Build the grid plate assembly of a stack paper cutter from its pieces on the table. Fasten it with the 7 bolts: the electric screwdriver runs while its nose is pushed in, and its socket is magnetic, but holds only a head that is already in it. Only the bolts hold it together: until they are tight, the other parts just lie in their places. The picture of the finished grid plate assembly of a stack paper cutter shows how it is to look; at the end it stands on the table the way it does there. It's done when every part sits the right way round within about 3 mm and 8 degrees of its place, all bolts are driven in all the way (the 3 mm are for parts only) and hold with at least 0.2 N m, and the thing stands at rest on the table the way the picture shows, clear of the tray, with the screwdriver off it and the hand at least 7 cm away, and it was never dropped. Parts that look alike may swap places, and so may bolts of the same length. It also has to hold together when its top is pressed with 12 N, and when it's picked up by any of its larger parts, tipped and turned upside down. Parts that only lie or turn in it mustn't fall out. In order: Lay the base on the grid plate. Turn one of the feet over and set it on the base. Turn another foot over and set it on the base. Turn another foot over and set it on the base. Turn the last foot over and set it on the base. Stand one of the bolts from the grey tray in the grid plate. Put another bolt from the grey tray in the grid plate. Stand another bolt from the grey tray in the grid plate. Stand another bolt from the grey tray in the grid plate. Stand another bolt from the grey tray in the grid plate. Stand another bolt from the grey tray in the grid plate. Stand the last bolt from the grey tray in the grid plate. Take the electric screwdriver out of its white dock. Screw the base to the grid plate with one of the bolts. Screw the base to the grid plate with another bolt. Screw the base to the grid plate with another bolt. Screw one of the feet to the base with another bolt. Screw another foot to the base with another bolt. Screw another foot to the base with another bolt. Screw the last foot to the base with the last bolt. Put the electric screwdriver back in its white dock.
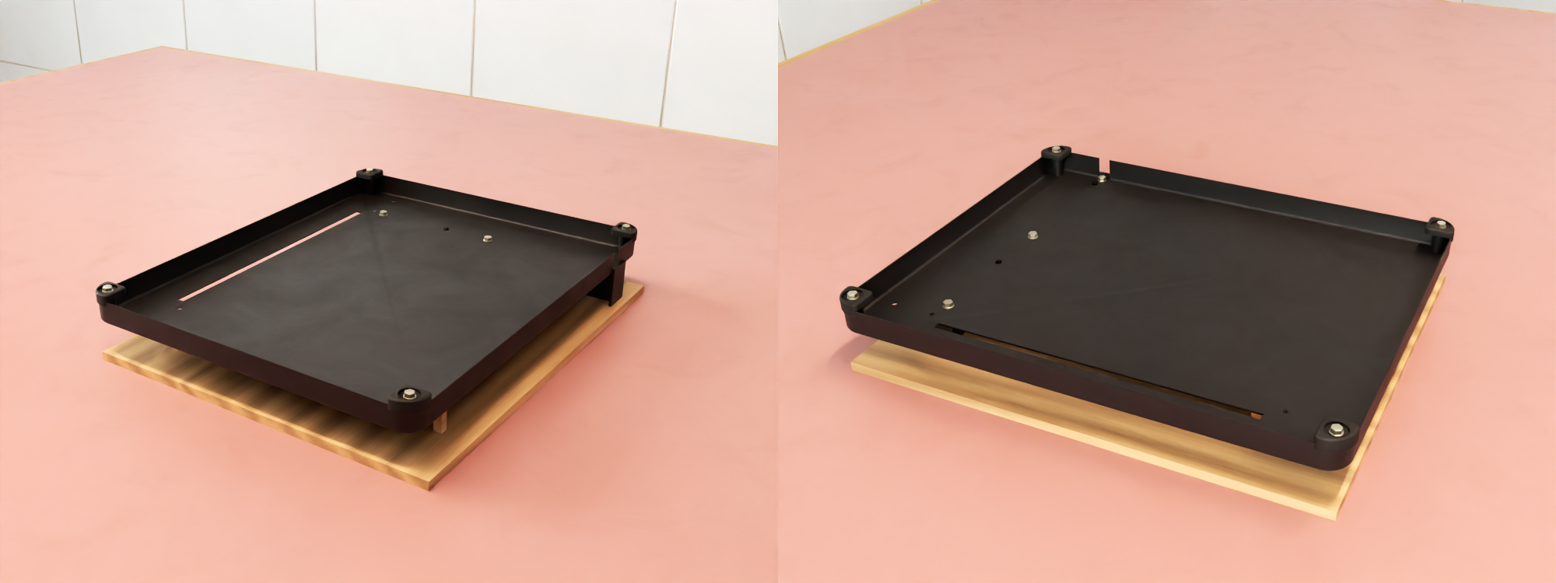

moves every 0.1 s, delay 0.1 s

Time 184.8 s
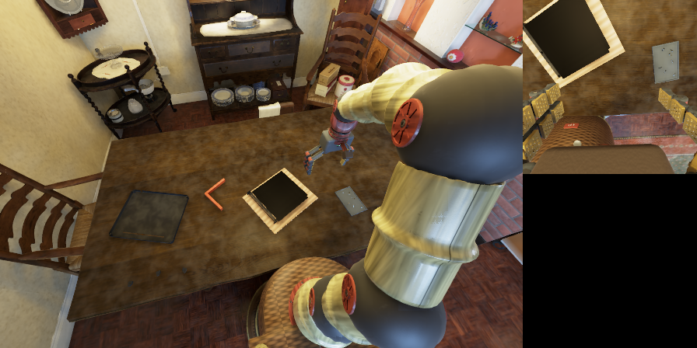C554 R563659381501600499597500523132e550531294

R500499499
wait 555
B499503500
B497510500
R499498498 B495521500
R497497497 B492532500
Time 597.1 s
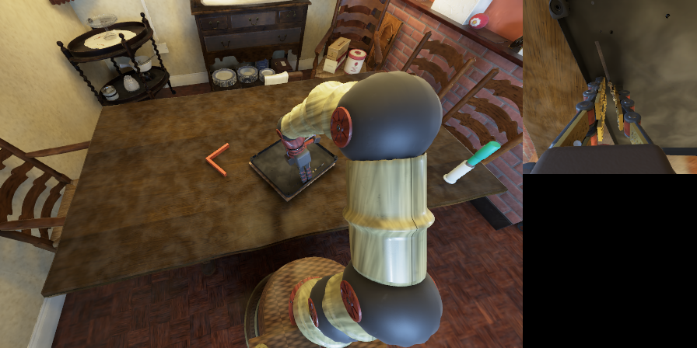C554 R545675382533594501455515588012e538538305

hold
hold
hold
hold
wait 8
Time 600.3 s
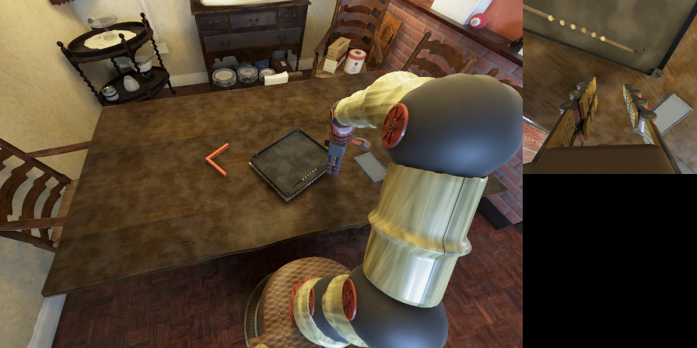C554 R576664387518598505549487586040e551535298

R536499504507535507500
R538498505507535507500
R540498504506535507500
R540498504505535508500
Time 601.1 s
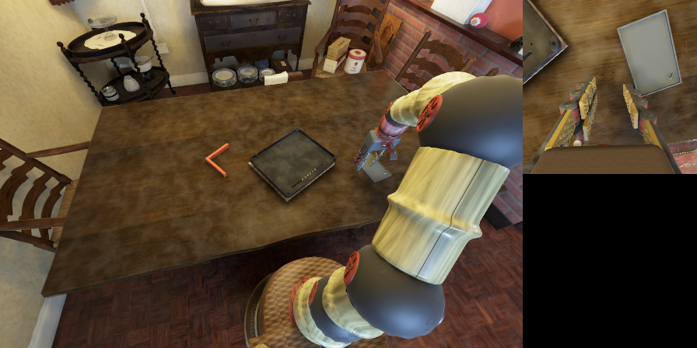C554 R608664390502599510600498502040e566539304

R538499504501535509500
R539502505501535509500
R539506505500534510500
R536515505500532509500
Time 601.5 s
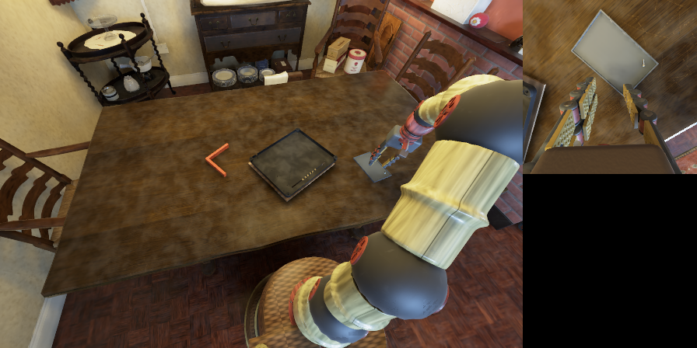C554 R624664392494599513588511454040e576543308

R530521505500527508500
R519520504500519505500
R510514502500511503500
R503506500
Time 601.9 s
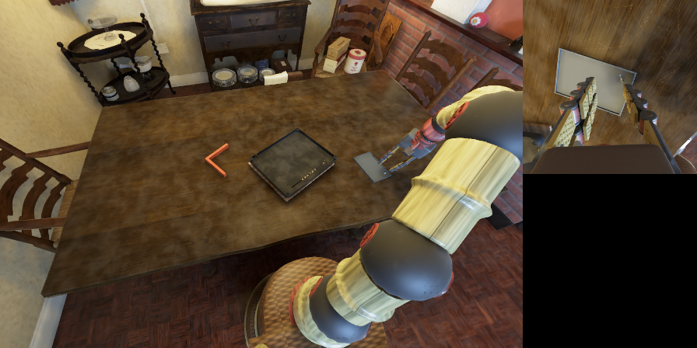C554 R636672394487598515562520424040e586550314

hold
R500498499
hold
hold
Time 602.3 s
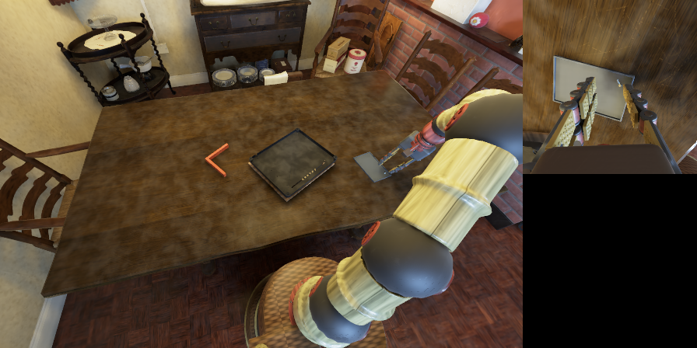C554 R637674395487598516559521422040e588551315

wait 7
R499500499
R498504501
R498508502
R498509502
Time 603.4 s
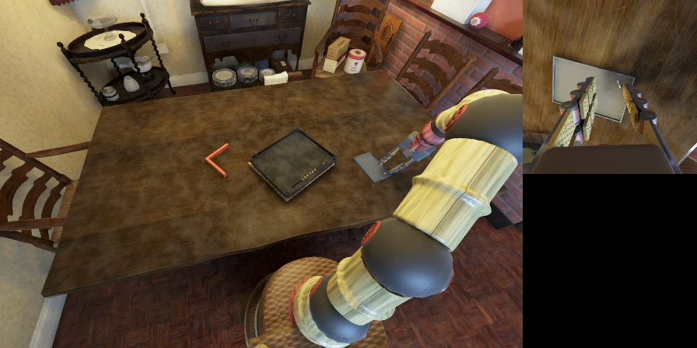C554 R637675395487598516559520422040e588552315

R499508500
R499507499
R498505499
R497503501
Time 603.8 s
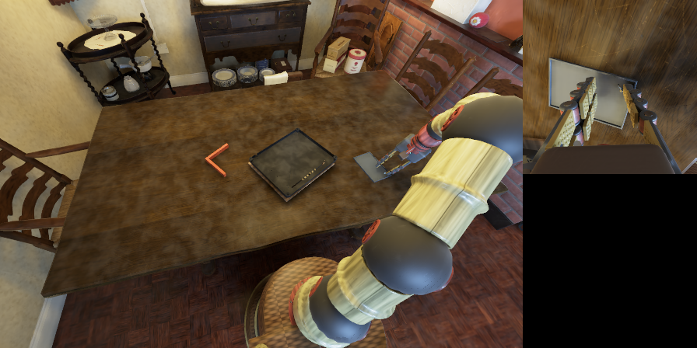C554 R637679396487598516559520422040e589553317

R496501503
R495500504
R495499504
R496498503
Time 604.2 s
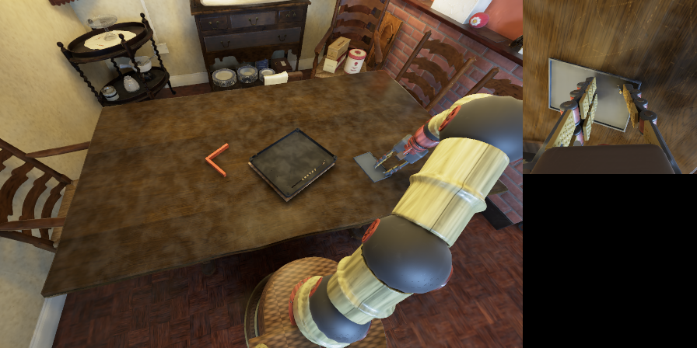C554 R636681397487598516559520422040e589554318

hold
R499497499
R501494497
R502488494
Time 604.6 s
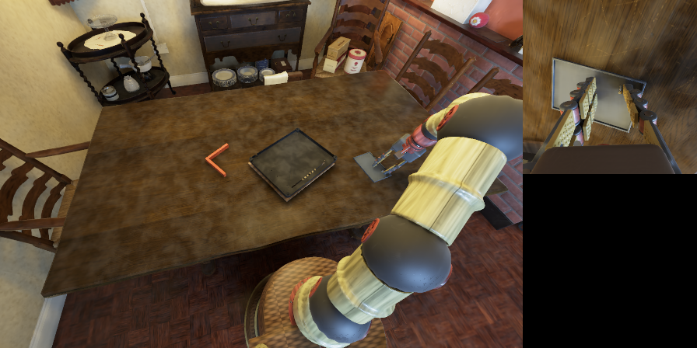C554 R635681398487598516559520422040e588554318

R503484493
R503484494
R502488496
hold
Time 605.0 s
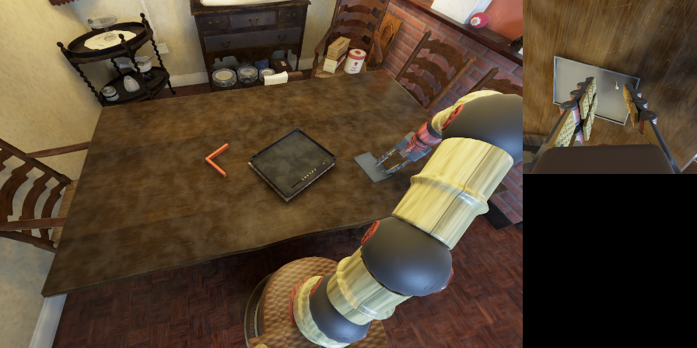C554 R636676396487598516559521422040e588552316

hold
hold
hold
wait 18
R499496499499500499500
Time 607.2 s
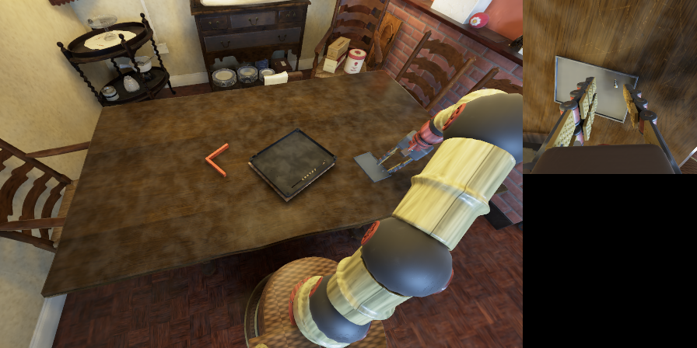C554 R636675396487598516559520422040e587552316

R499495498497499498476
R497497498494498495500
R496502497490496492500
R495505498490496491500
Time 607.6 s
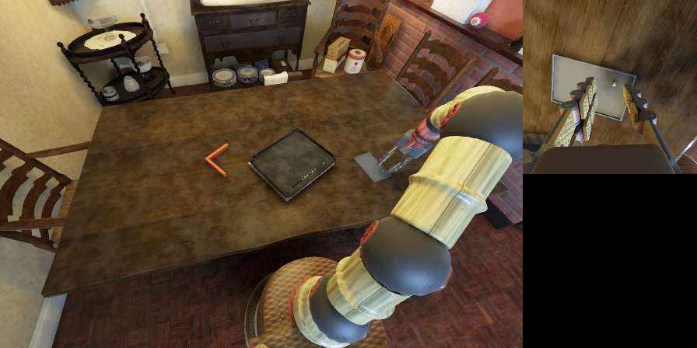C554 R636674395492599510562513422040e586551317

R496507498491497493500
R498504497495498496500
R499501498498499498500
hold
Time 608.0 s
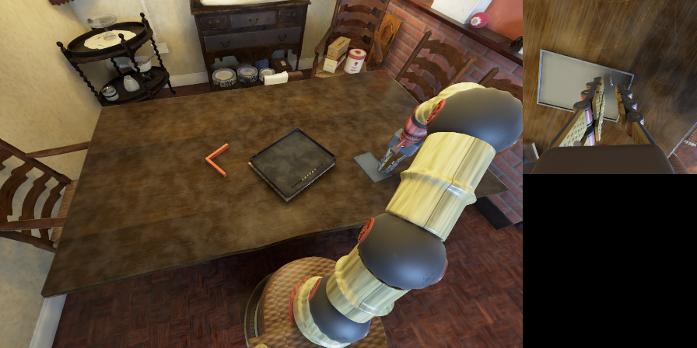C554 R635677394500600499565500424016e584553320

hold
R499498499
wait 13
R499502498
R498506497
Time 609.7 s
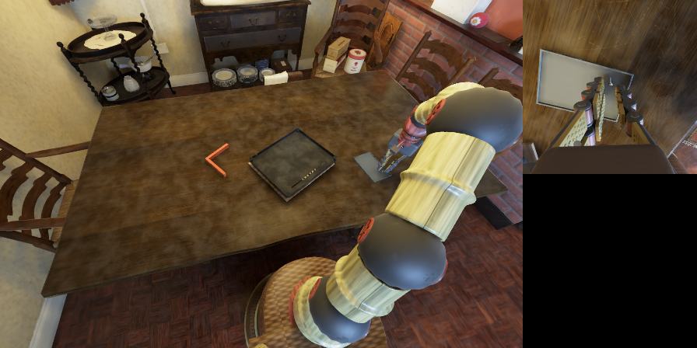C554 R635677395500600499565499424016e583553321

R498510497
R499510498
R500507498
R500504499
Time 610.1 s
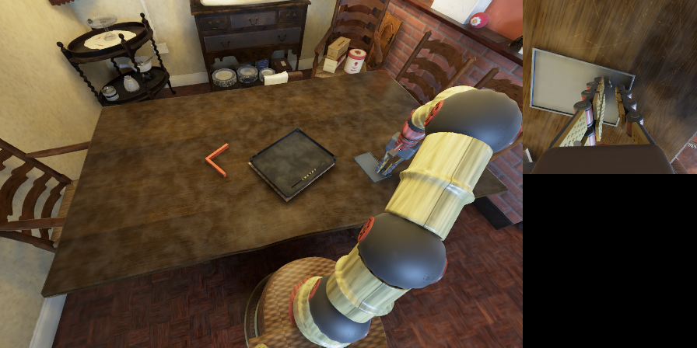C554 R635682394500600499565499424016e584554322

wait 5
R499499499
R499500499
hold
hold
hold
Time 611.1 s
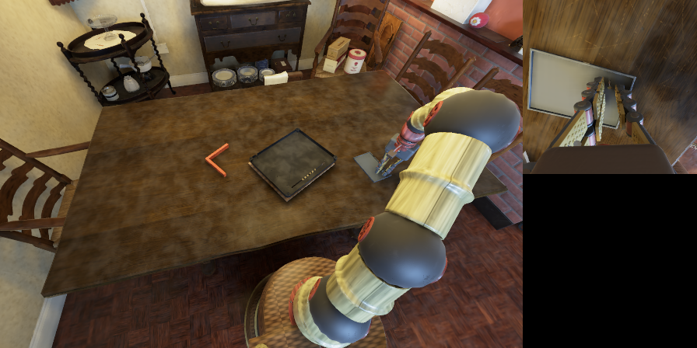C554 R635683394500600500565500424016e585555322

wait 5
R499500499500500500492
hold
R499501499
hold
R500500498
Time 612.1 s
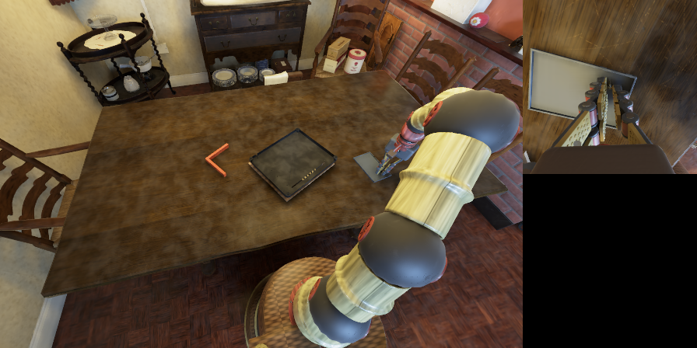C554 R635683394500600499565500424007e585555322

R500500498500500500497
hold
hold
hold
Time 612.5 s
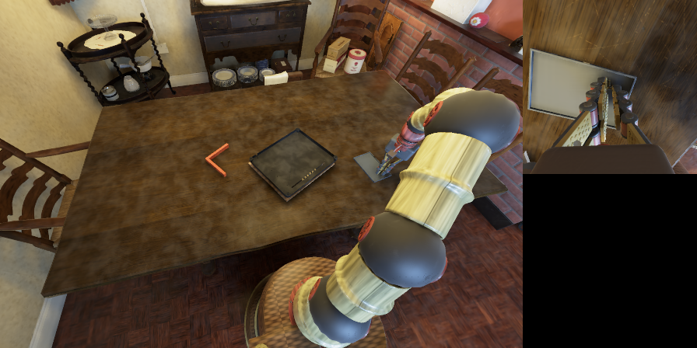C554 R635683394500600500565500424006e585555322

hold
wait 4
R500495498
R499489498
R493477498500501500500
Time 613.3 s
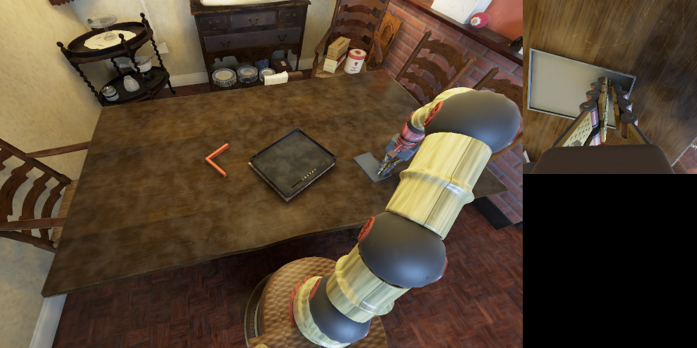C554 R635682394500600499565500424006e585555322

R484465498500501501500
R471461498500502503500
R460465499499502505500
R452474500499502506500
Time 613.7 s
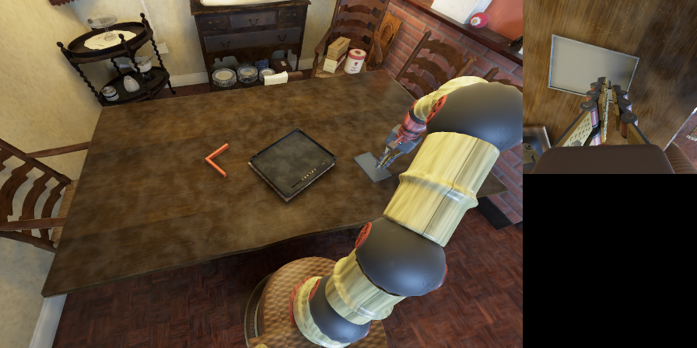C554 R627670394497600500564501423006e580549318

R448482501499502507500
R445489500499502507500
R443494500499502508500
R442497500499502508500
